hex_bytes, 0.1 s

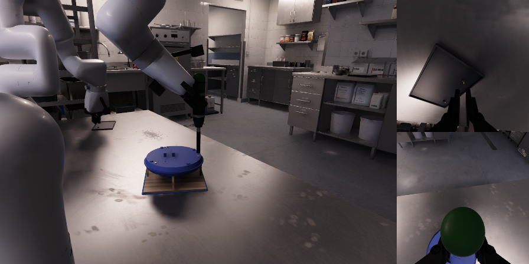R -9 110 621, 65 70 30, 42 0 -91, 33. L -494 293 1136, -21 96 18, -65 0 -76, 10. Camera 343, 0 30 95, 100 -1 0

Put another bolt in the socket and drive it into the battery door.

80280A7FB800800800FFF800800800800800800E33
